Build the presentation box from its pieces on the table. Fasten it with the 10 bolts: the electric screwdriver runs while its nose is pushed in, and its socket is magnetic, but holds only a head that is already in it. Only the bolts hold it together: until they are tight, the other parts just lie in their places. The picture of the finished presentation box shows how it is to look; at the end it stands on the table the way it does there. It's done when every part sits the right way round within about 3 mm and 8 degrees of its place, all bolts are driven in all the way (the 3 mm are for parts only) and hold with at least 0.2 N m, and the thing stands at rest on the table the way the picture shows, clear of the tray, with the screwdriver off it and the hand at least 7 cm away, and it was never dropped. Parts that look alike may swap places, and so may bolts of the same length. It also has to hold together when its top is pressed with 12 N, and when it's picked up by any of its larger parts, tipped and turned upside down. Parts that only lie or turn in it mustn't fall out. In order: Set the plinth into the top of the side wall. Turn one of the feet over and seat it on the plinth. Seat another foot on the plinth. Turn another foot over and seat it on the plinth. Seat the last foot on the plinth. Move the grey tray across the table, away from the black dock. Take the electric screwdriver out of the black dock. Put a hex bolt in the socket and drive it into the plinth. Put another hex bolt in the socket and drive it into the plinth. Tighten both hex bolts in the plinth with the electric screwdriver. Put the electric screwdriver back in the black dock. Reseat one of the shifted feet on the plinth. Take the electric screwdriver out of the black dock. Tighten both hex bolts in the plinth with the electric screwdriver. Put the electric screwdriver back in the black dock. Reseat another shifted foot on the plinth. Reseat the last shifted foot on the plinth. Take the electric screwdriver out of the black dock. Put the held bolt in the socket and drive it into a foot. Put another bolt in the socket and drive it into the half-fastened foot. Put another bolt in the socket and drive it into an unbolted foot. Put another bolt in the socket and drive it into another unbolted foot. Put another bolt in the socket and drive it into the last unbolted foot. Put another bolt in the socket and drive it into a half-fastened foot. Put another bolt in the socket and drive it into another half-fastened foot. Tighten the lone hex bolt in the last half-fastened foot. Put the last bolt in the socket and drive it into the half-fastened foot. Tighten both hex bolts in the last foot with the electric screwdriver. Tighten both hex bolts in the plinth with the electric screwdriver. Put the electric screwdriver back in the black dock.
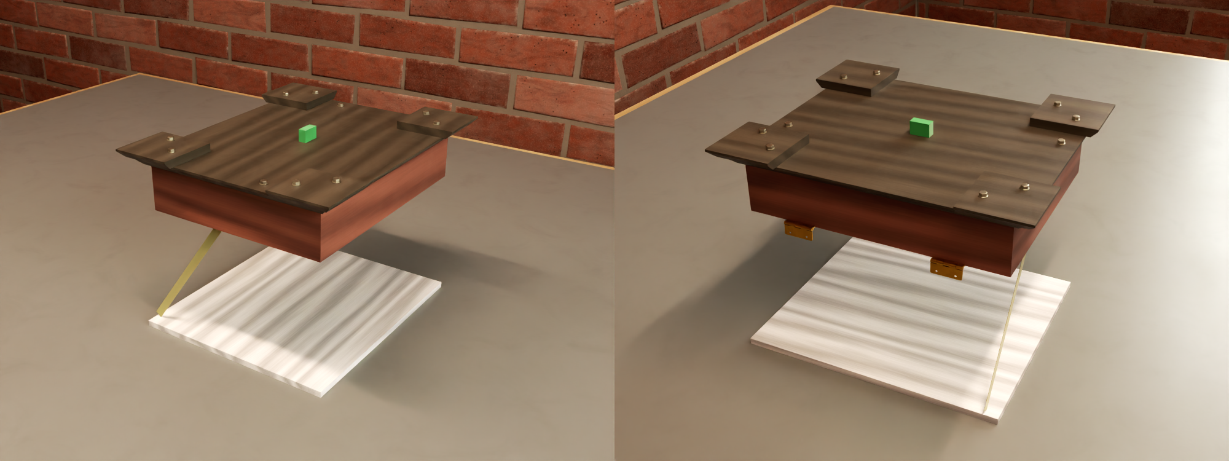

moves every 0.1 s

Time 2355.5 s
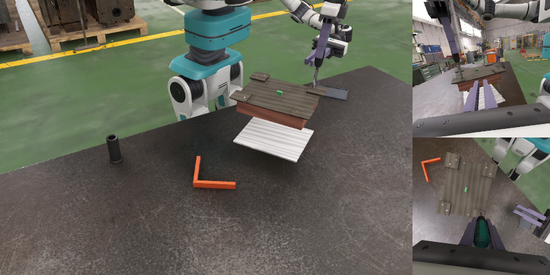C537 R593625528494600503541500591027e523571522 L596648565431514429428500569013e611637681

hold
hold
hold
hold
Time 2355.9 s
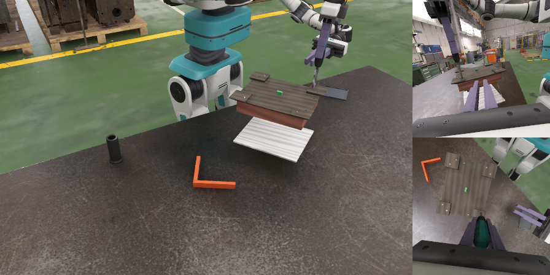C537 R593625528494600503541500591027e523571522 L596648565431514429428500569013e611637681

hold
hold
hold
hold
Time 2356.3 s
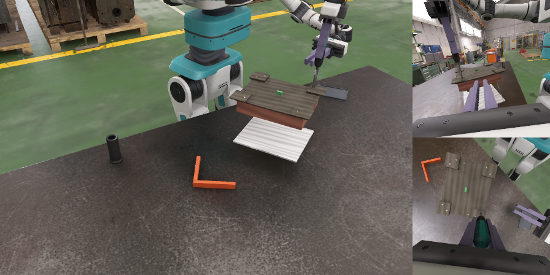C537 R593625528494600503541500591027e523571522 L596648565431514429428500569013e611637681

hold
hold
hold
hold
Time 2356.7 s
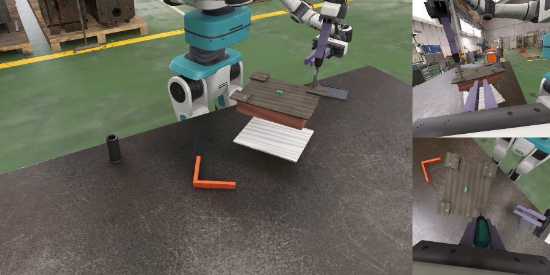C537 R593625528494600503541500591027e523571522 L596648565431514429428500569013e611637681

hold
hold
hold
hold
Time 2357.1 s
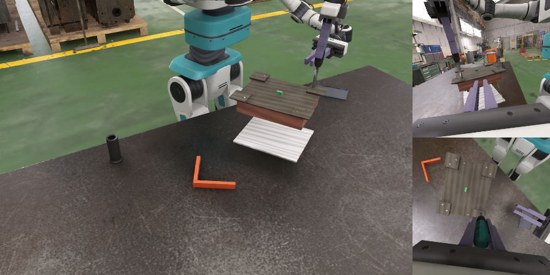C537 R593625528494600503541500591027e523571522 L596648565431514429428500569013e611637681

hold
hold
hold
hold
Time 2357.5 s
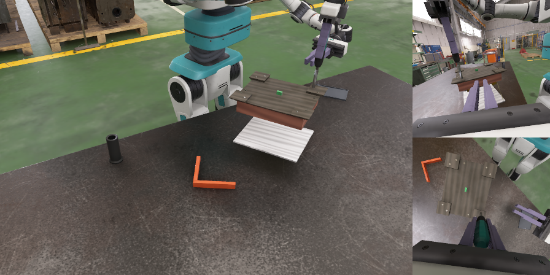C537 R593625528494600503541500591027e523571522 L596648565431514429428500569013e611637681

hold
hold
hold
hold
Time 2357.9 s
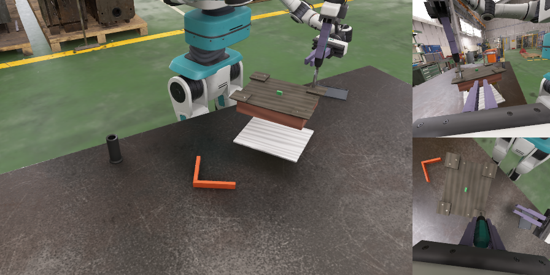C537 R593625528494600503541500591027e523571522 L596648565431514429428500569013e611637681

hold
hold
hold
hold
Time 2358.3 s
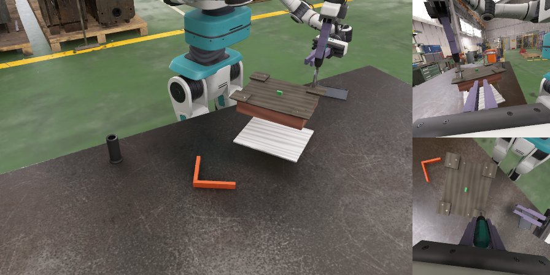C537 R593625528494600503541500591027e523571522 L596648565431514429428500569013e611637681

hold
hold
hold
hold
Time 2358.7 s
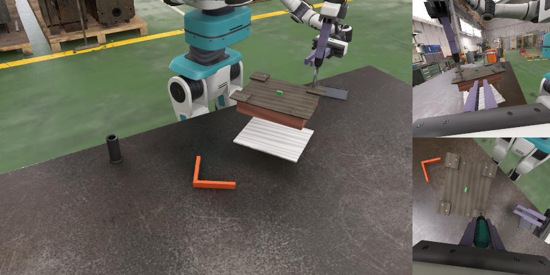C537 R593625528494600503541500591027e523571522 L596648565431514429428500569013e611637681

hold
hold
hold
hold
